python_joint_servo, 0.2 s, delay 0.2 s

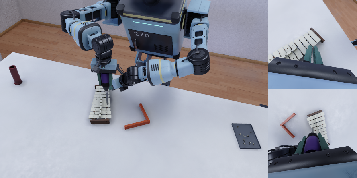R joints 129 20 -91 81 -84 92 -134, 571 -82 205, 4 1 -100, 27 -96 1, 38. L joints 115 16 -104 92 115 -38 117, 454 -109 70, -17 -67 -72, -87 45 -21, 8. Torso joints 369. Base. Camera 1372 341 965, -70 -25 -67, -33 94 0
right.servo_j([2.248, 0.349, -1.581, 1.418, -1.464, 1.606, -2.344])
right.gripper.move(0.038)
left.servo_j([2.007, 0.271, -1.820, 1.605, 2.013, -0.661, 2.046])
left.gripper.move(0.008)
torso.move(0.369)
base.move(0.000, 0.000, 0.000)

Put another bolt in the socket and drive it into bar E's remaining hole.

right.servo_j([2.304, 0.336, -1.539, 1.546, -1.408, 1.653, -2.194])
right.gripper.move(0.001)
left.servo_j([2.012, 0.504, -1.799, 1.753, 1.925, -0.790, 1.535])
left.gripper.move(0.009)
torso.move(0.370)
